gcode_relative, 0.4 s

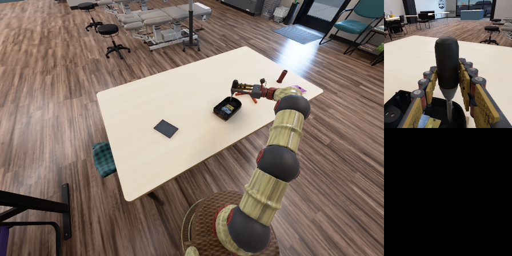R 812 -227 160, 56 81 -16, 82 -57 0, 36. Base. Camera 51 176 794, 58 -8 -81, -13 -99 0

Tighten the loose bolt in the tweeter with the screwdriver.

G91 G1 X7.2 Y30.6 Z-1.1 A-11.7 B3.0 C-0.1 S0.0
